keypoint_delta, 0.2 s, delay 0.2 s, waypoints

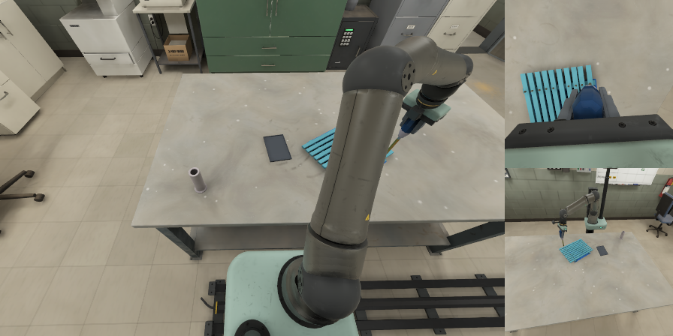R 554 483 518, 23 97 13, 50 0 -86, 33. Base. Camera 675, 0 82 57, 100 0 0

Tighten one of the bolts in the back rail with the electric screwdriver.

R500507498504499493494500510 B500500500
